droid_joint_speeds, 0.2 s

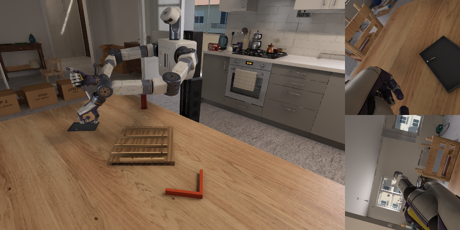R joints 84 14 -107 73 -49 -46 -109, 730 89 281, 32 84 43, 95 -30 -12, 0, tips 67 94 80, 21 41 81, 5 40 80, -11 38 78, -29 45 75. L joints 71 42 -66 59 80 -56 -14, 726 318 78, 0 0 -100, -90 43 0, 4, tips 18 -33 106, 18 -61 108, 6 -44 74, -10 -40 66, -21 -39 59. Torso joints 605. Base. Camera 815 1301 564, -46 -78 -43, -87 50 1

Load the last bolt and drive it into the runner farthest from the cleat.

[0.01, 0.00, 0.00, 0.03, 0.02, -0.01, -0.03, 1.00, 0.000, 0.000, 0.000, 0.000, 0.000, 0.000, 0.000, 0.000, 0.000, 0.000, 0.000, 0.000, 0.000, 0.000, 0.000, -0.01, 0.03, 0.00, 0.04, 0.00, 0.00, 0.02, 0.96, 0.000, 0.000, 0.000, 0.000, 0.000, 0.000, 0.000, 0.000, 0.000, 0.000, 0.000, 0.000, 0.000, 0.000, 0.000, 0.000, 0.005, -0.042, -0.35]
